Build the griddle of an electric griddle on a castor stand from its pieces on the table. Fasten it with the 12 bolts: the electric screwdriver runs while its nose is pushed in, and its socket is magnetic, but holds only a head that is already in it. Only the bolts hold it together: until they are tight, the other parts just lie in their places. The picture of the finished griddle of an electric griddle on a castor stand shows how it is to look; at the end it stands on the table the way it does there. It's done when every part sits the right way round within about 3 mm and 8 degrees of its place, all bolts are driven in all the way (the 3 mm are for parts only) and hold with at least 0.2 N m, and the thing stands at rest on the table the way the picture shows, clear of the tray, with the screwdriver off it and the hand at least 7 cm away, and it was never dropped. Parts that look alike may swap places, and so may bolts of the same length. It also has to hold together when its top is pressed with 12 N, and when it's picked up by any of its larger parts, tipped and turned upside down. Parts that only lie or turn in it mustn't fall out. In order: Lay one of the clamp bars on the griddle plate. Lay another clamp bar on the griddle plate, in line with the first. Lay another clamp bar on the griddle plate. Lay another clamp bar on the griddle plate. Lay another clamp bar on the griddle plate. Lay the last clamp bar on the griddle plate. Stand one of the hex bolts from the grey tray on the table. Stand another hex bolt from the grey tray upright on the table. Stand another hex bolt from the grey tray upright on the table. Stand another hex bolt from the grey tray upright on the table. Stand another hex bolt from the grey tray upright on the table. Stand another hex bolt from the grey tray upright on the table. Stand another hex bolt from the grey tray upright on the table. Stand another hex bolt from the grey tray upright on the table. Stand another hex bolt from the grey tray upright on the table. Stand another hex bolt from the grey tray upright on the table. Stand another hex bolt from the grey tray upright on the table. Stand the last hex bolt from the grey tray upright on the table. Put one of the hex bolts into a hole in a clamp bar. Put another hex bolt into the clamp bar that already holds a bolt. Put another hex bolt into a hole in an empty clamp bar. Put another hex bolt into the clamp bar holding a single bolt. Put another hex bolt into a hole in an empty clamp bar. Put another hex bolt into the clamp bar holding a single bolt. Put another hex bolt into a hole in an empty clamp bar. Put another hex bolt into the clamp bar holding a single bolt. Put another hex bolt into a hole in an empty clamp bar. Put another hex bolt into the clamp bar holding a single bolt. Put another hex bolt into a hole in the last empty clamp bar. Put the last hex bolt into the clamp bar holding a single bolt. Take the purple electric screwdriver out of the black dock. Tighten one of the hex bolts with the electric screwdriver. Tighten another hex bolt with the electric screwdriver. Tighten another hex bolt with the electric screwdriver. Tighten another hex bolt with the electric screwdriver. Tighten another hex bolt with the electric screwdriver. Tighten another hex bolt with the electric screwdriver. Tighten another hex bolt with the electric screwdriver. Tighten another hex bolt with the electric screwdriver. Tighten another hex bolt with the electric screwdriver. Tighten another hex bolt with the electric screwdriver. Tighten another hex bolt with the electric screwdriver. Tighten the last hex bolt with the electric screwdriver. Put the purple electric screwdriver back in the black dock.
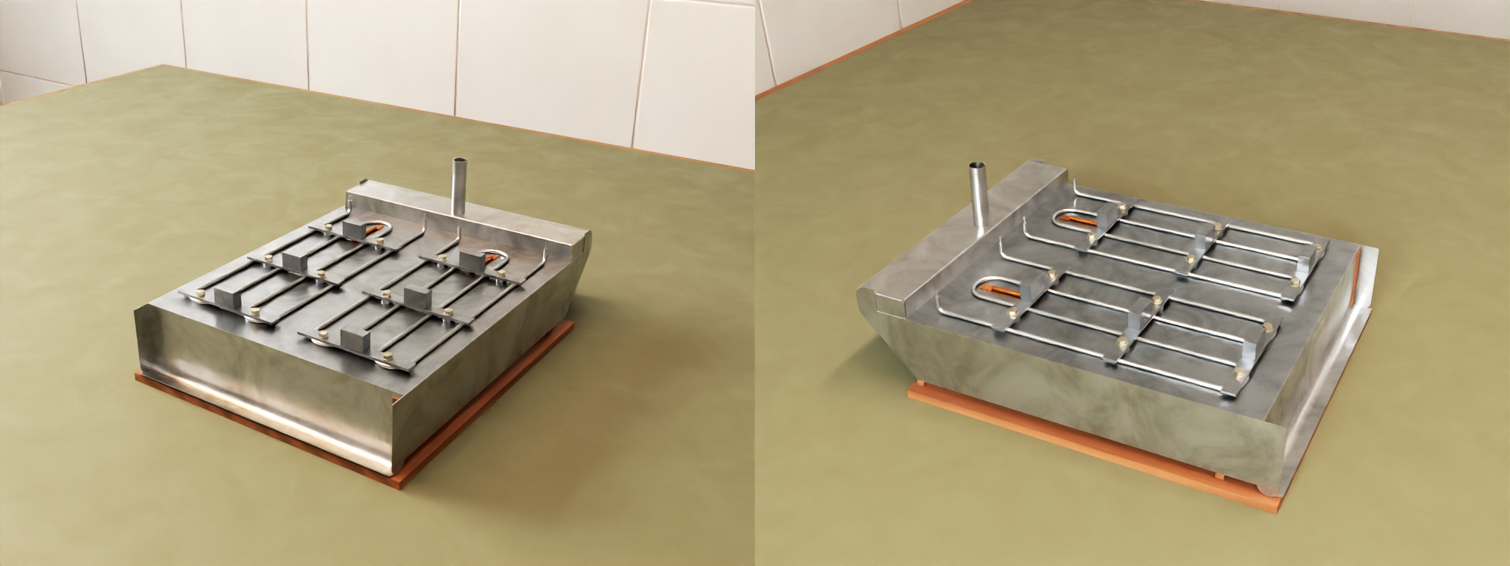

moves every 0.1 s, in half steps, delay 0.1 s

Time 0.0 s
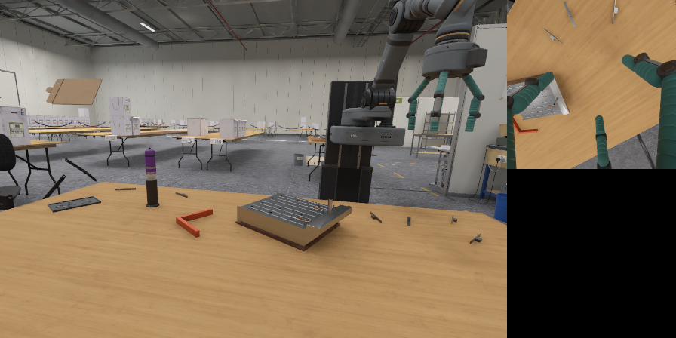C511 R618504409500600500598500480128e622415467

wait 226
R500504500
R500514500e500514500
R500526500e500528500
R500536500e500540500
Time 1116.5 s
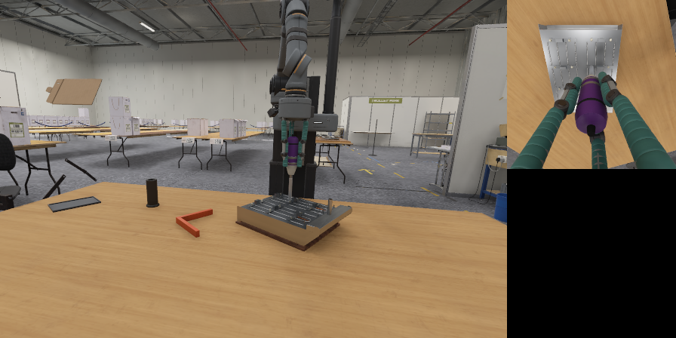C511 R532533446500600499498501600036e531408477

R500506500
R500496500
hold
hold
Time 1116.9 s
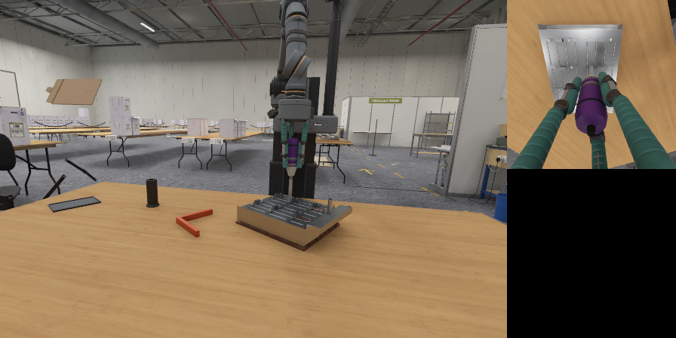C511 R532533446500600499498501600036e531409478

hold
hold
hold
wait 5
R500498500502500501500
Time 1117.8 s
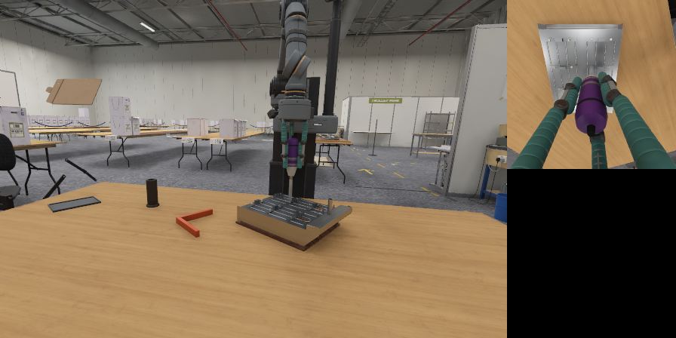C511 R532533446500600499498501600036e531409478

hold
R501500498503500502500
R500500497
R500500497504500501500
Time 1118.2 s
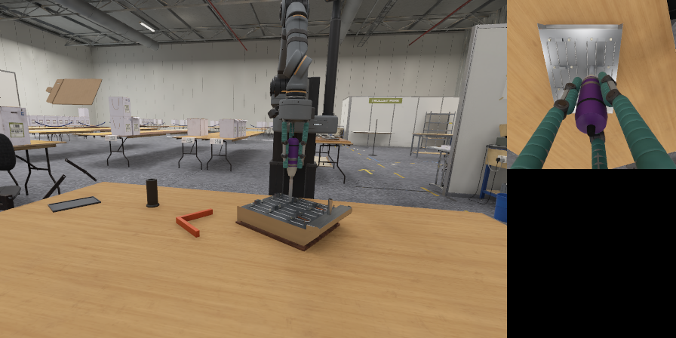C511 R532534446500600500498500600036e532410477

R500500497
hold
R500500500502500501500
hold
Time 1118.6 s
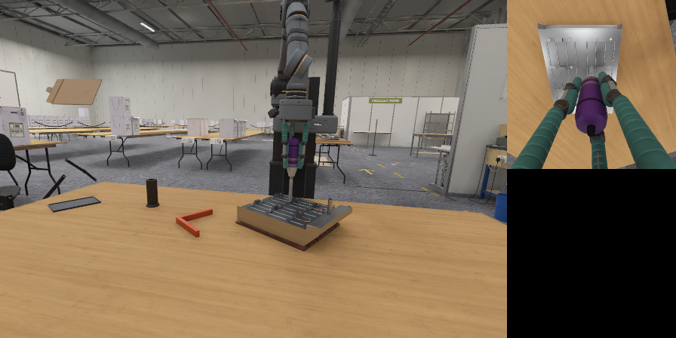C511 R532534445500600502498498600036e532410476

hold
hold
hold
hold
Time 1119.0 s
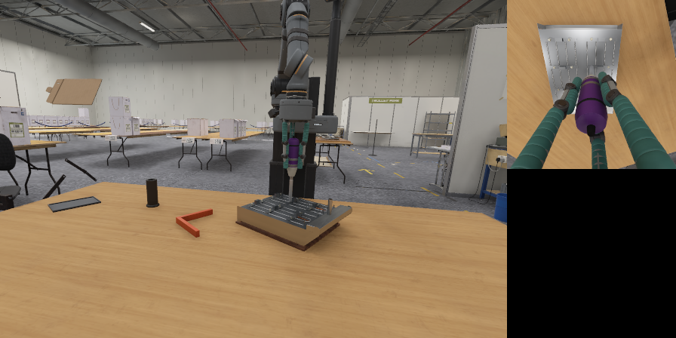C511 R532534445500600502498498600036e532410476

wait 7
R500502500
R500504500
R500506500
hold
hold
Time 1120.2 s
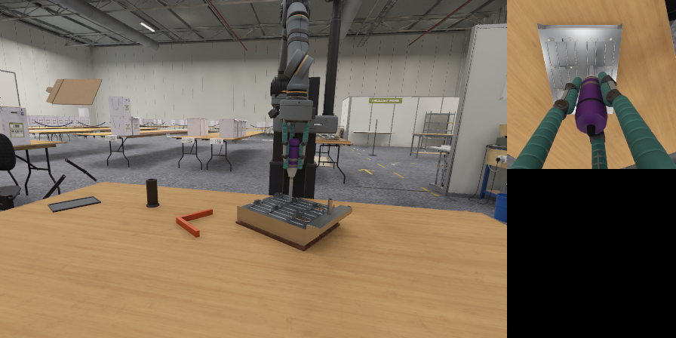C511 R532534445500600502498498600036e532411476

R499504502
R499506502
hold
hold
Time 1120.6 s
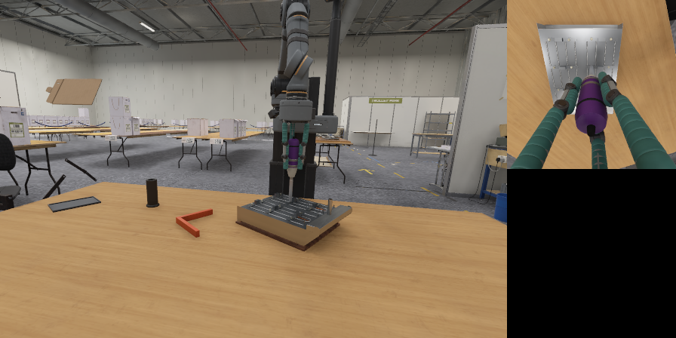C511 R532534445500600502498498600036e532411476

R500506500
hold
hold
R499506502
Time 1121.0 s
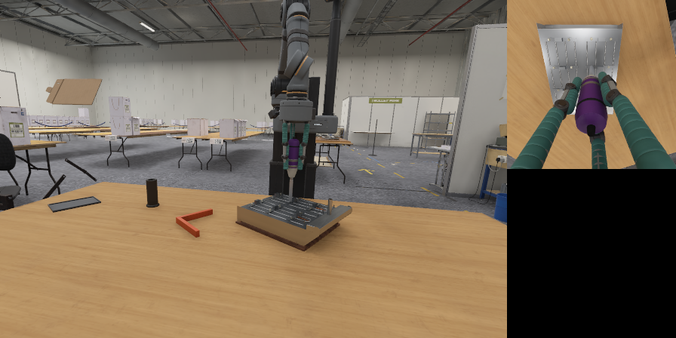C511 R532534445500600502498498600036e532411475

hold
hold
hold
hold
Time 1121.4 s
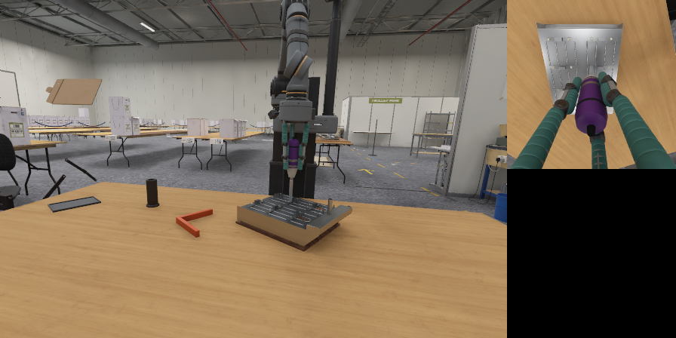C511 R532534445500600502498498600036e532411475

R499506502
hold
hold
hold
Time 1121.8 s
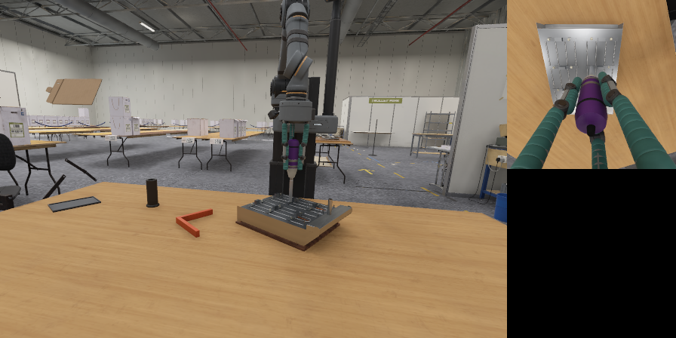C511 R532535445500600502498498600036e532411475

R499506502
R499506502
hold
hold
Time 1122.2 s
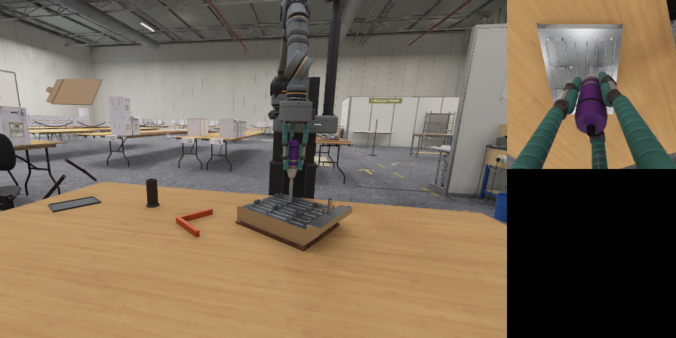C511 R532535445500600502498498600036e532411475

R500506500
hold
hold
R499506502
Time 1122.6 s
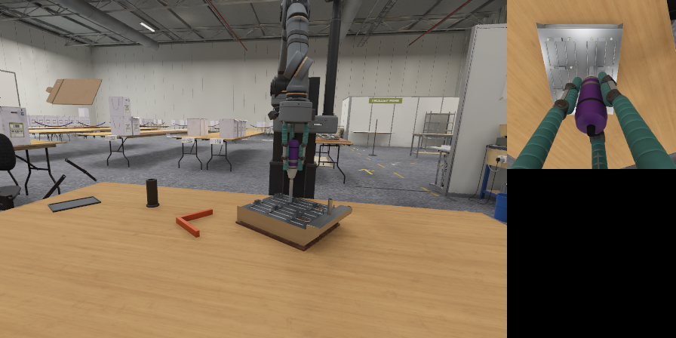C511 R532535445499600502498498600036e532411475

hold
hold
hold
R500506500
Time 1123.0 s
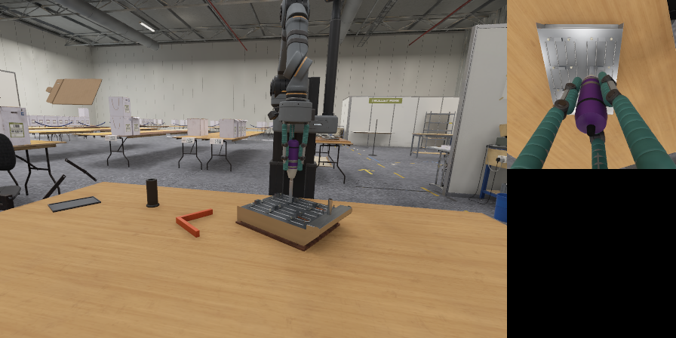C511 R532535445500600501498499600036e532411475

hold
R499506502
R499506502
hold
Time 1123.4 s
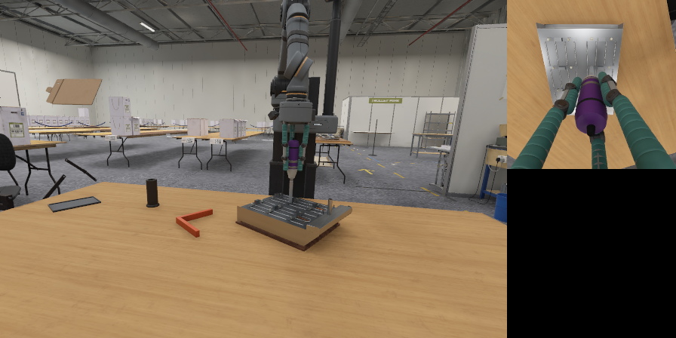C511 R532535445500600502498498600036e532411475

hold
hold
R499506502
hold
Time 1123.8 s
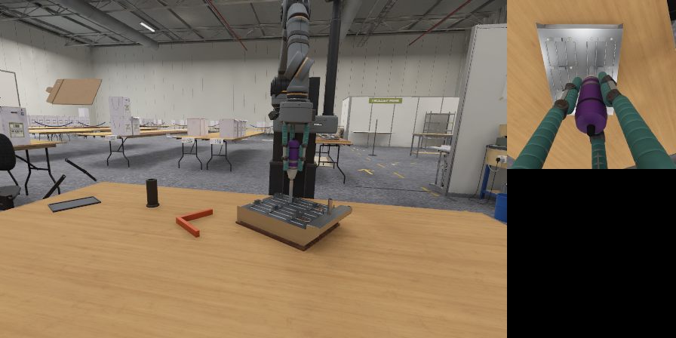C511 R532535445500600502498498600036e532411475

R500506500
hold
hold
hold
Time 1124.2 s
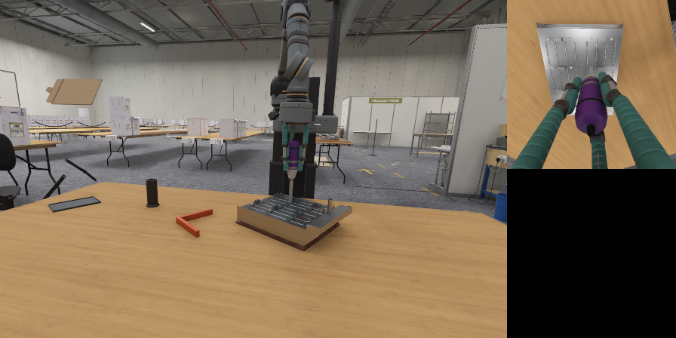C511 R533535445499600502498498600036e532412475

R499506502
hold
hold
hold
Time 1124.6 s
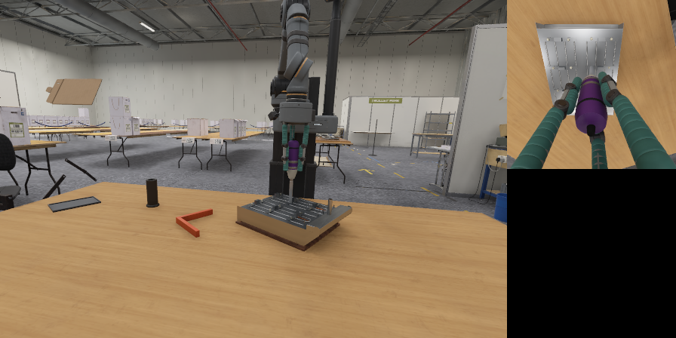C511 R532536445500600502498498600036e532412475

hold
hold
hold
hold
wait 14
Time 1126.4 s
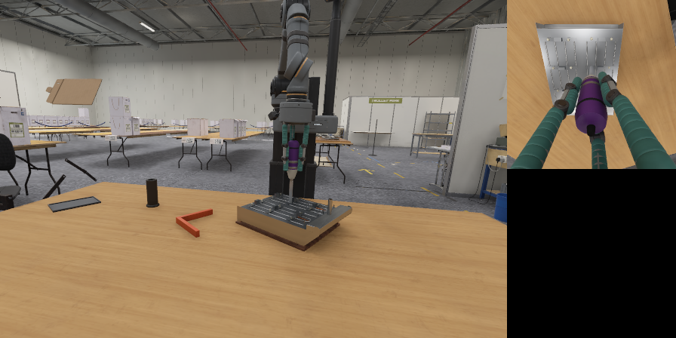C511 R532536445500600502498498600036e532412475

hold
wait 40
R499502502
R499496502
R499488502
